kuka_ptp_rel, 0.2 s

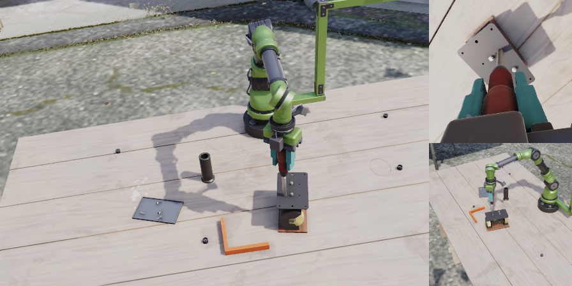R joints 11 27 11 74 -34 96 11, 474 -32 237, 1 0 -100, -65 -76 0, 35. Camera 1516 -245 1210, -77 2 -64, 11 99 -11

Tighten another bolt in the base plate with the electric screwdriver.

PTP_REL {A1 -6.49, A2 -0.29, A3 -9.70, A4 0.00, A5 4.56, A6 -0.18, A7 -2.93}
GRIP(24.9)
